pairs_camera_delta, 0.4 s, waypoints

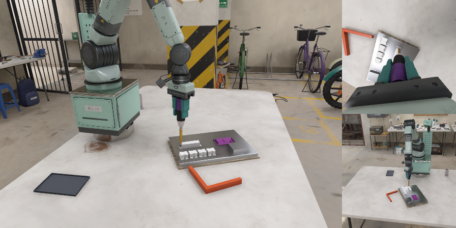R 37 -3 913, 1 93 37, -71 -26 66, 33. Camera 1271, -2 -93 -37

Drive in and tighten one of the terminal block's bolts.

position x=-5 y=+6 z=-3 rotation rx=+0.2 ry=+8.6 rz=+3.4 grip=-32
